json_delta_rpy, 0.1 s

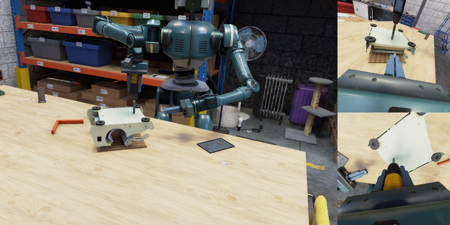R 488 -264 240, 0 0 -100, -1 -100 0, 35. L 463 -117 135, 8 -97 -22, -100 -8 1, 2. Base. Camera 1680 -133 579, -94 2 -35, 0 100 6

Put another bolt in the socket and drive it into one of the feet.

{"right": {"grip": 0.00}, "left": {"grip": 0.00}}
